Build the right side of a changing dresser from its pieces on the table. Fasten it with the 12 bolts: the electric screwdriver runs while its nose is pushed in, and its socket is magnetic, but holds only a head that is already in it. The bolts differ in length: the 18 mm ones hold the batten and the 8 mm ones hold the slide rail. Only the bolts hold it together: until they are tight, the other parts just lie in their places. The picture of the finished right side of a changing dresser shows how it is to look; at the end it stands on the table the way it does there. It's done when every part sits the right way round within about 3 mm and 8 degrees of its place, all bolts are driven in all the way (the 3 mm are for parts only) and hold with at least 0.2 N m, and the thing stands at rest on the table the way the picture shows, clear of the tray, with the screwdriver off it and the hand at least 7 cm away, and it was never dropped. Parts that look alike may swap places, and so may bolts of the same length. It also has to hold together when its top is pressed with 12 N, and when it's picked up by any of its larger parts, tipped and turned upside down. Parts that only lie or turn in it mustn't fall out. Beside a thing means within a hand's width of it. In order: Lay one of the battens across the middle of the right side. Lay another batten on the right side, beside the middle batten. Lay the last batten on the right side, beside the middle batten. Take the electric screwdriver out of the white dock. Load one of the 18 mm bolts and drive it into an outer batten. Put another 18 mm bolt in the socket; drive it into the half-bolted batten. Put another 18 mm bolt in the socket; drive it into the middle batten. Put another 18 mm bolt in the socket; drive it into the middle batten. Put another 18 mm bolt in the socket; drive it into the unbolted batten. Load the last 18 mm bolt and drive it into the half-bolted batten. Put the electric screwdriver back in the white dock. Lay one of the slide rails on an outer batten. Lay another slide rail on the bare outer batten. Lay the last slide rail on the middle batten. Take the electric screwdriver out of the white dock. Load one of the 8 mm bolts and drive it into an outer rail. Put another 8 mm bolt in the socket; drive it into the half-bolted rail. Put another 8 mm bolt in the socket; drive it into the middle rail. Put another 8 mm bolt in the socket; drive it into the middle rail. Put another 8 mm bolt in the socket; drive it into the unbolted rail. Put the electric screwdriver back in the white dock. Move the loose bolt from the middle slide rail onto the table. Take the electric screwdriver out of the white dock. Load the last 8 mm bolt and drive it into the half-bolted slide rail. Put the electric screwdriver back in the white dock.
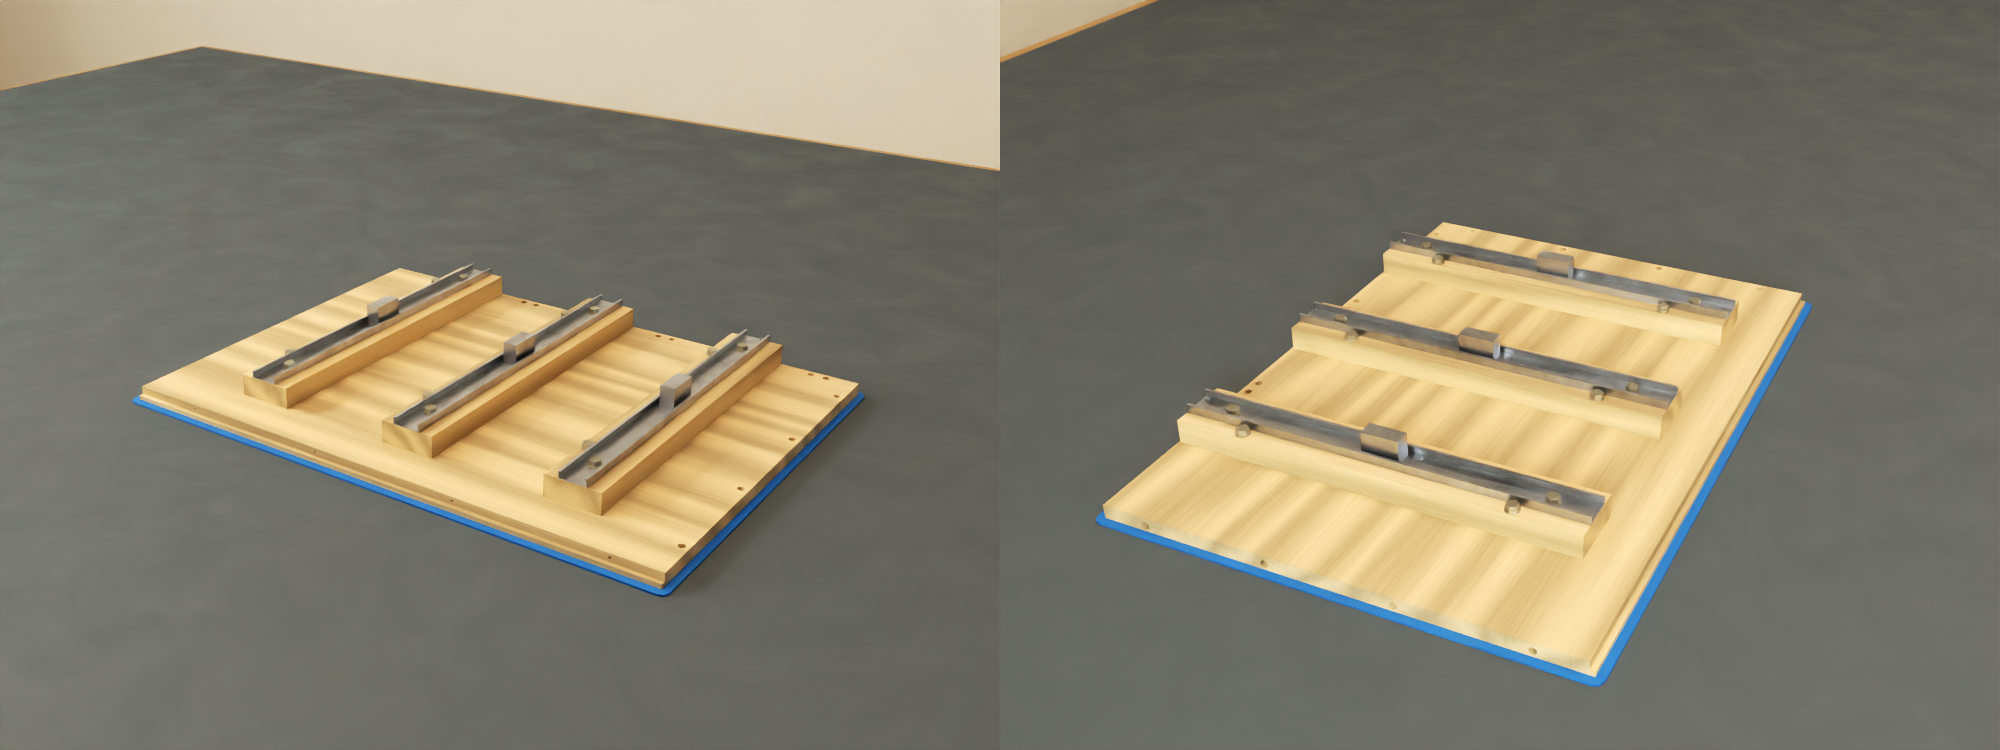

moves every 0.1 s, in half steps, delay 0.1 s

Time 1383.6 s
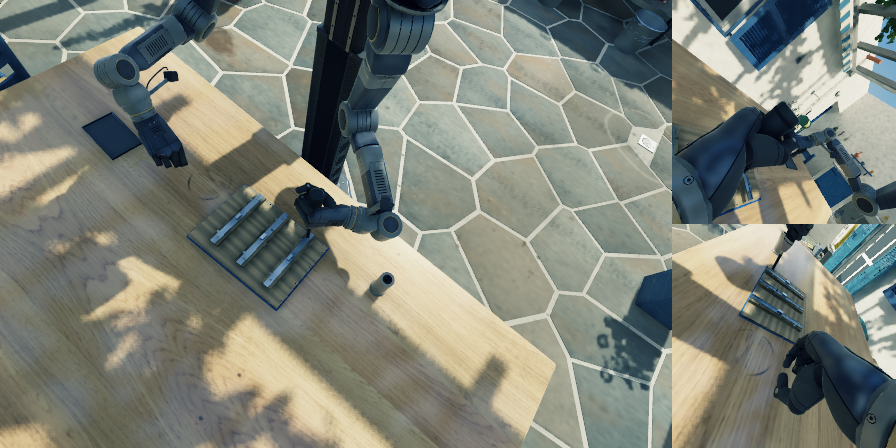C563 R426703383499600500567500426001t518535606i518560608m506544574r490541566l478540559e431663471 L505673353430492571570513570000t536436603i520464571m505466570r491470566l479471564e543671408

L503500503497500499500
Lr499487492
L501498502
hold
Ll499489483
hold
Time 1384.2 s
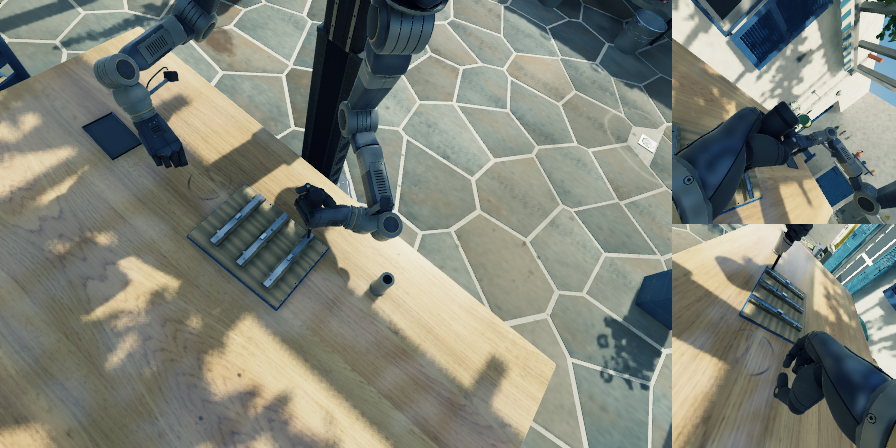C563 R426703383499600500567500426001t518535606i518560608m506544574r490541566l478540559e431663471 L505674353430493571570513570000t536436603i520464571m506466570r491470566l478471564e543671408

Lm500490489
hold
hold
Lr498487492
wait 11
Lm501491488
hold
hold
hold
Ll500488483
Lm500490489
hold
hold
hold
Lm499491489
hold
hold
hold
hold
hold
Ll499489483
hold
hold
hold
hold
hold
L503502501
L503504501m500491489
L501502502500500500500
L499502503
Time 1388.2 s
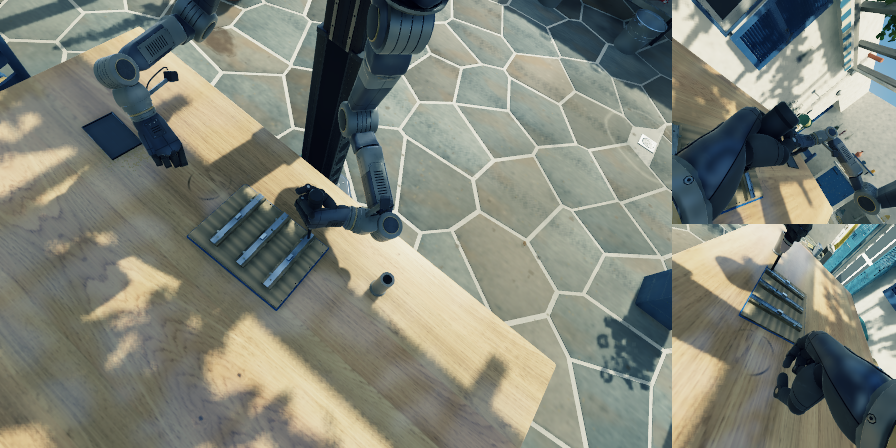C563 R426703383499600500567500426001t518535606i518560608m506544574r490541566l478540559e431663471 L506674353430493571570513570000t536436603i520464571m505466570r491470566l478471564e543671408

L499502503
L501502502
hold
L503500503
hold
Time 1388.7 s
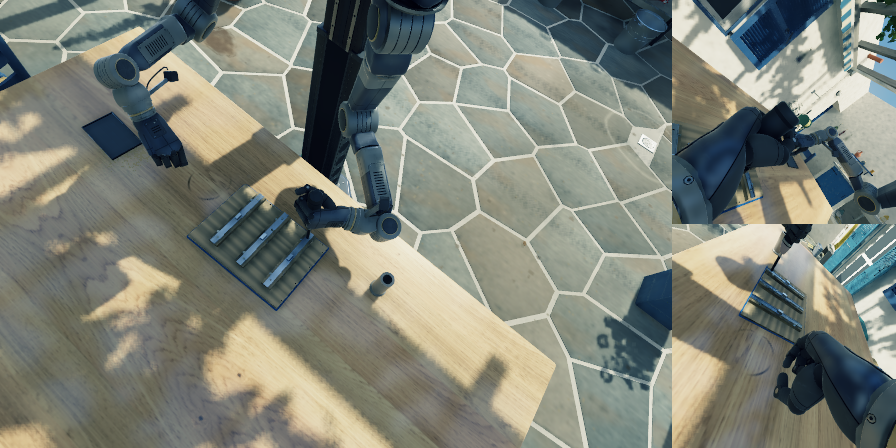C563 R426703383499600500567500426001t518535606i518560608m506544574r490541566l478540559e431663471 L505675353430493571570513570000t536436603i520464571m505466570r491470566l478471564e543671408

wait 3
L500500500
hold
hold
L503500501i502492486m501491489
Ll500488483
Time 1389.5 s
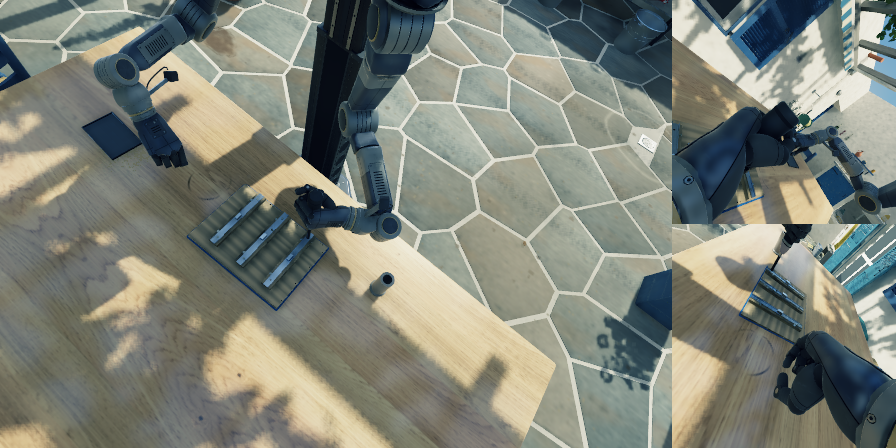C563 R426703383499600500567500426001t518535606i518560608m506544574r490541566l478540559e431663471 L505675353430493571570513570000t536436603i520464571m505466570r491470566l479471564e543671408

hold
hold
hold
Lm500491488
hold
Lm499491489
hold
hold
Ll499489483
Li501492485
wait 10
L500500500
hold
L499500498
hold
hold
hold
hold
L503498501
hold
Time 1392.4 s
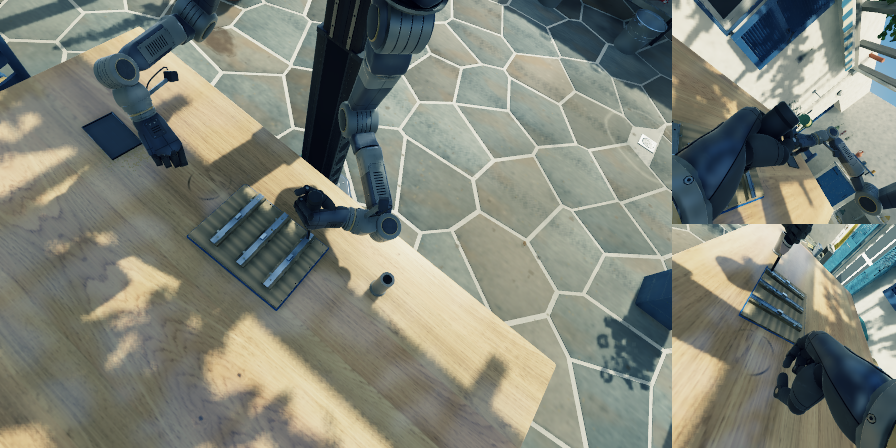C563 R426703383499600500567500426001t518535606i518560608m506544574r490541566l478540559e431663471 L505675352430493571570513570000t536436603i520464571m505466570r491470566l479471564e543671408

hold
hold
hold
hold
hold
hold
hold
Lm500490489
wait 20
Lr499487491
hold
hold
Ll500488483
hold
hold
Lr498487492
hold
hold
Lm500491488
hold
L501502502
L501504504l499488483
L501508502
L501510502
L501508502
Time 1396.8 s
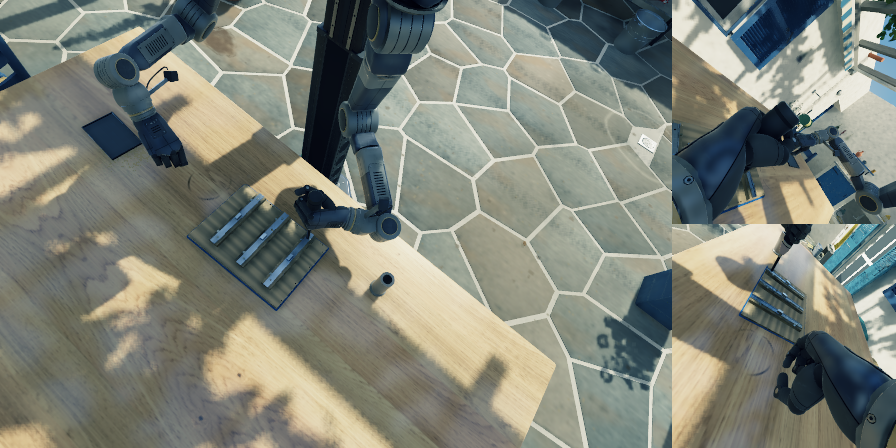C563 R426703383499600500567500426001t518535606i518560608m506544574r490541566l478540559e431663471 L505676353430493571570513570000t536436603i520464571m506466570r491470566l479471564e543671408

hold
hold
L502506499
hold
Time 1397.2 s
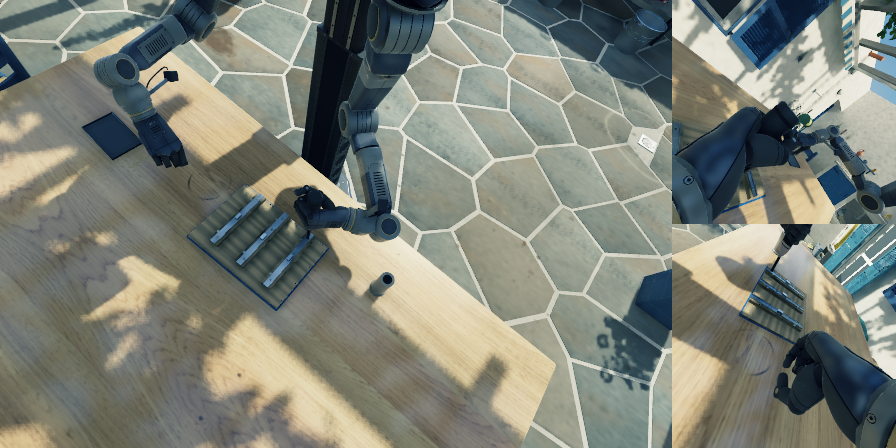C563 R426703383499600500567500426001t518535606i518560608m506544574r490541566l478540559e431663471 L505676353430494571570513570000t536436603i520464571m506466570r491470566l479471564e543671408

hold
hold
L502506499m500490489
Li501492485
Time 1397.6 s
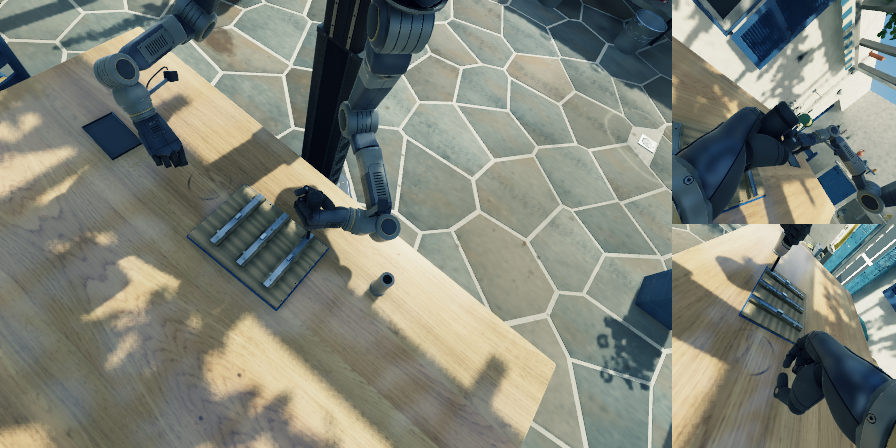C563 R426703383499600500567500426001t518535606i518560608m506544574r490541566l478540559e431663471 L505677353430494571570513570000t536436603i520464571m506466570r491470566l479471564e543671408

hold
hold
Ll498489483
hold
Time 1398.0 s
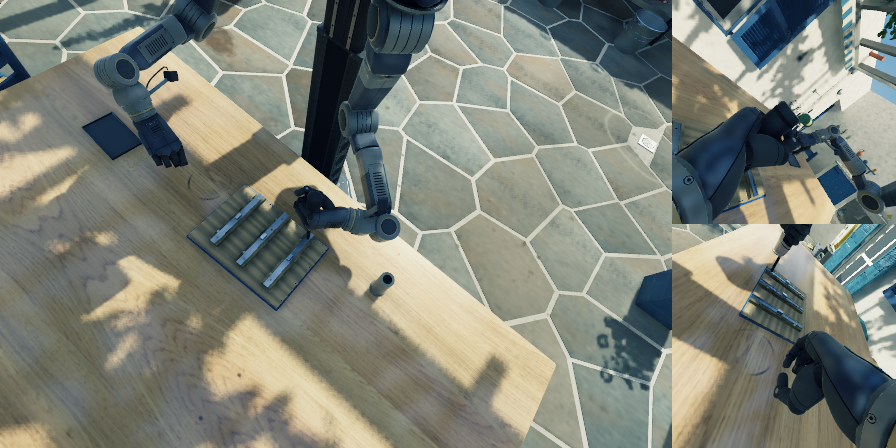C563 R426703383499600500567500426001t518535606i518560608m506544574r490541566l478540559e431663471 L505677353430494571570513570000t536436603i520464571m506466570r491470566l479471564e543671408

hold
hold
Ll499488483
L502506499m499491489
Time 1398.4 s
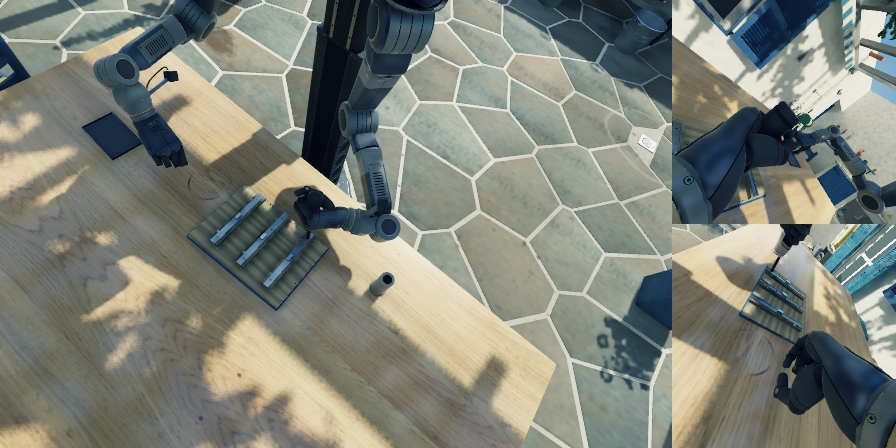C563 R426703383499600500567500426001t518535606i518560608m506544574r490541566l478540559e431663471 L505677353430494571570513570000t536436603i520464571m506466570r491470566l478471564e543671408

hold
Ll499488483
hold
Lr498487493
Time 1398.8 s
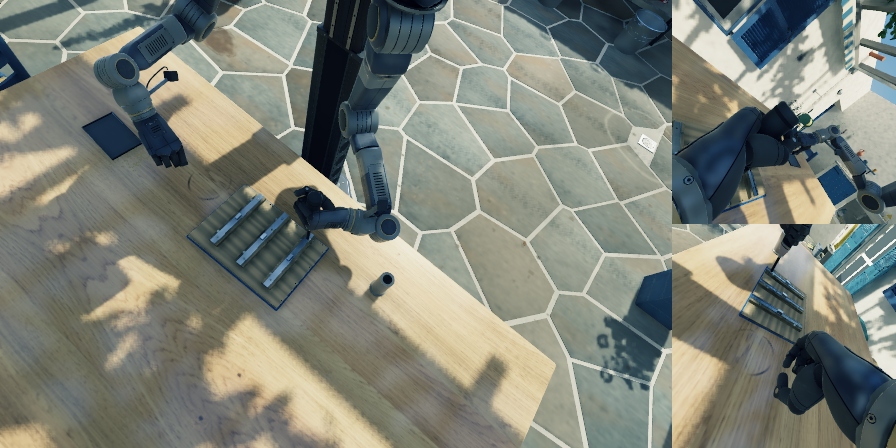C563 R426703383499600500567500426001t518535606i518560608m506544574r490541566l478540559e431663471 L505677353430494571570513570000t536436603i520464571m505466570r491470566l478471564e543671407

L503506501
Ll500488483
hold
hold
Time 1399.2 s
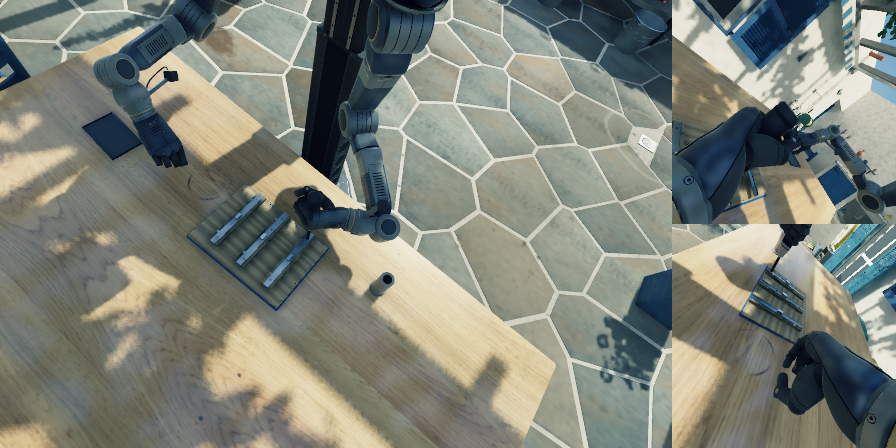C563 R426703383499600500567500426001t518535606i518560608m506544574r490541566l478540559e431663471 L505677353430494571570513570000t536436603i520464571m505466570r491470566l479471564e543671408

L500504500
Lm500491488
Lr499487491l499489482
hold
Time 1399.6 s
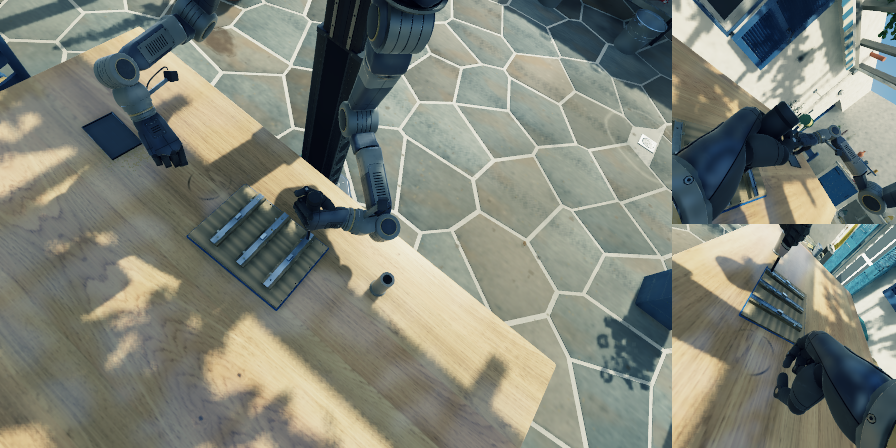C563 R426703383499600500567500426001t518535606i518560608m506544574r490541566l478540559e431663471 L505677353429494570569513571000t536436603i520464571m505466571r491470566l479471564e543671408

L503506501
hold
hold
hold
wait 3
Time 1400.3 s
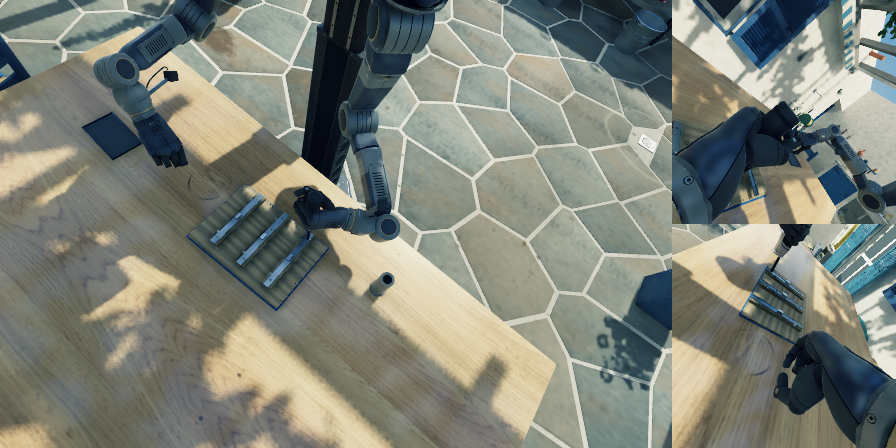C563 R426703383499600500567500426001t518535606i518560608m506544574r490541566l478540559e431663471 L505677353430494571570513570000t536436603i520464571m505466570r491470566l479471564e543671408

hold
Lr498487491
hold
hold
hold
Lm500491488
hold
hold
hold
hold
hold
hold
hold
hold
Ll499489482
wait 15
Ll500488482
hold
hold
hold
hold
hold
Lr498487492
Lm499491488
hold
hold
Ll499489482
hold
hold
Lm500491488
hold
hold
Li502493484
hold
hold
hold
hold
hold
Li501492485
hold
hold
hold
hold
hold
hold
hold
Lm500490489
hold
hold
hold
hold
hold
hold
hold
hold
hold
Li501492485
hold
hold
hold
hold
hold
hold
hold
Lr499487492
hold
hold
hold
hold
Ll500488482
hold
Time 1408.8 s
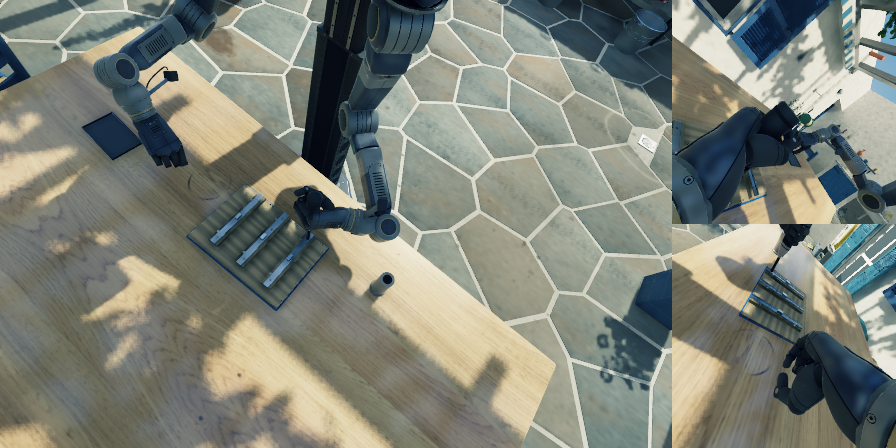C563 R426703383499600500567500426001t518535606i518560608m506544574r490541566l478540559e431663471 L505677353430494571570513570000t536437603i520464570m506466570r491470566l479471564e543671408

hold
hold
hold
Lm499491488r498487492
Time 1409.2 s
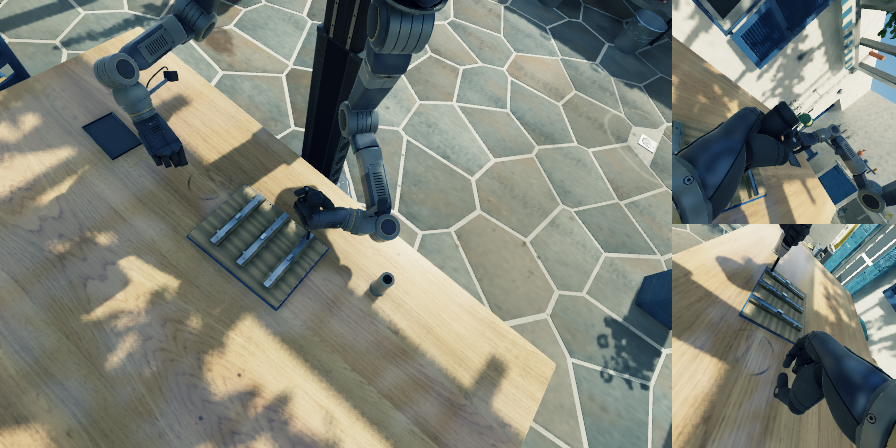C563 R426703383499600500567500426001t518535606i518560608m506544574r490541566l478540559e431663471 L505677353430494571570513570000t536437603i520464570m506466570r492470566l479471564e543671408

hold
hold
Ll499489482
hold
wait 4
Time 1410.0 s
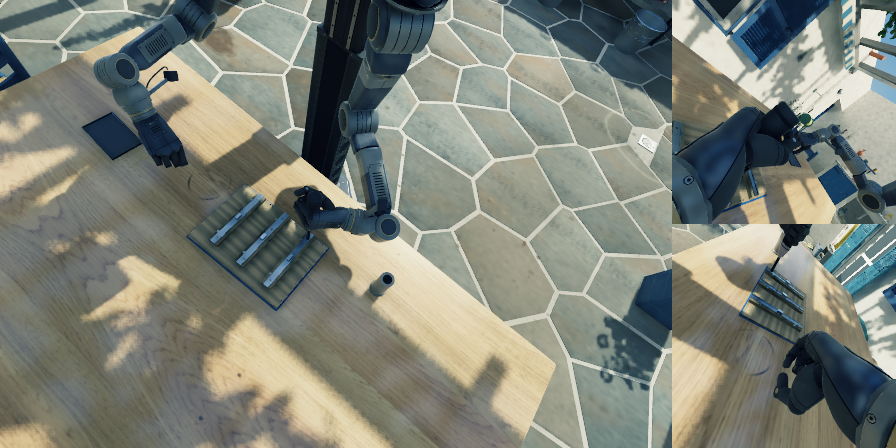C563 R426703383499600500567500426001t518535606i518560608m506544574r490541566l478540559e431663471 L505677353430494571570513570000t536437603i520464570m505466570r491470566l479471564e543671408

hold
hold
hold
hold
Lm500490489
Li501492486
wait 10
Lm500491488
hold
hold
hold
L502504499
L502502499
L502498499
L499496498503500501500
L495496491508500497500
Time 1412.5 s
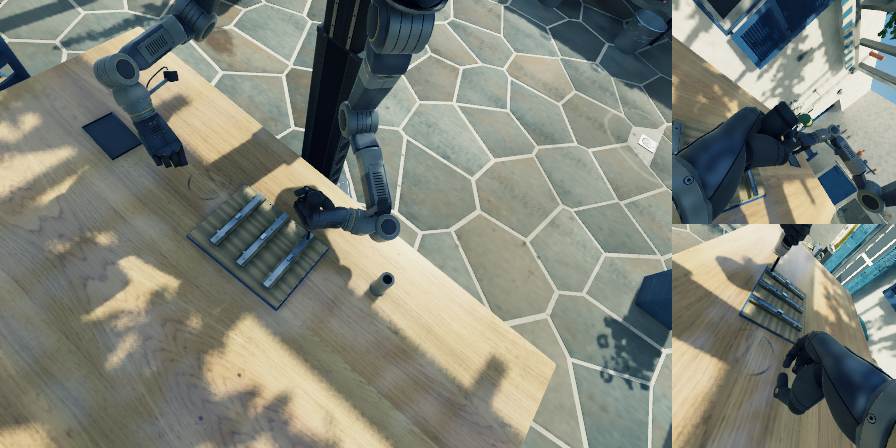C563 R426703383499600500567500426001t518535606i518560608m506544574r490541566l478540559e431663471 L505677353430494571570513570000t536437603i520464571m506466570r491470566l479471564e543671408

L488496483512500491500
L480498473519500487500l499488483
L474500465524500485500
L472504463525500482500
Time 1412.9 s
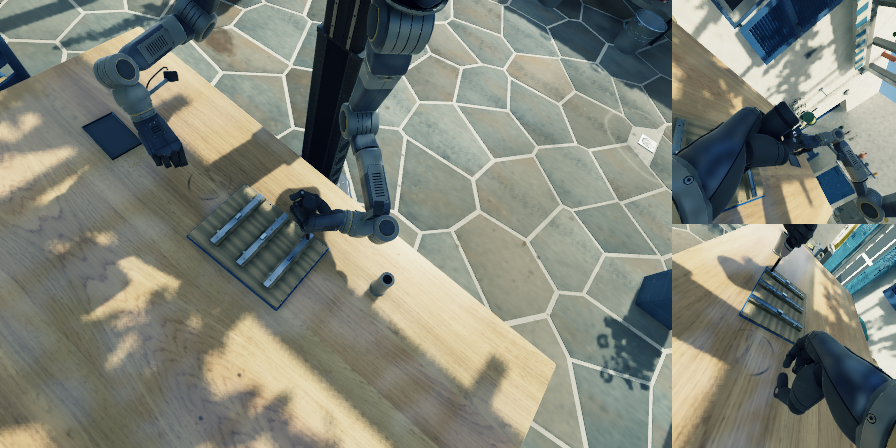C563 R426703383499600500567500426001t518535606i518560608m506544574r490541566l478540559e431663471 L502676349429492570570502571000t536437603i520464571m506466570r491470566l479471564e544671406

L472508463525500480500
L472508463525500480500
L473508465524498483500
L477502472519498487500
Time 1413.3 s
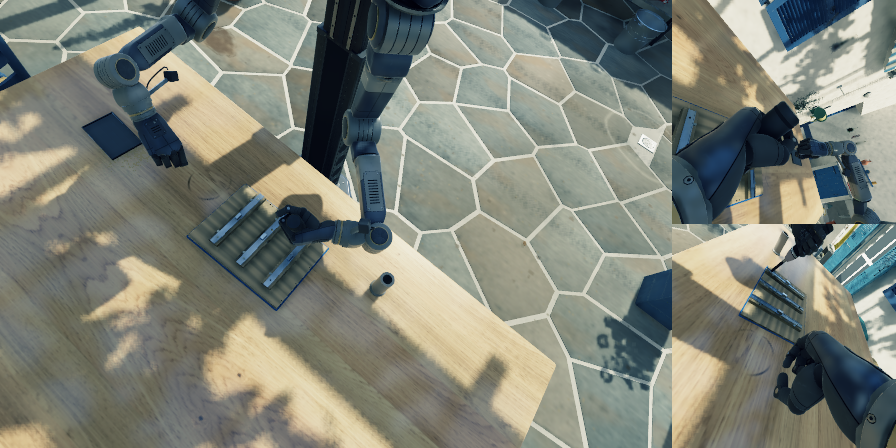C563 R426703383499600500567500426001t518535606i518560608m506544574r490541566l478540559e431663471 L496678340428489568569478569000t536437603i520464571m506466570r491470566l479471564e545671400

L482492481511500490500
L489478487504500494500
L495466493
L504452501496494499500
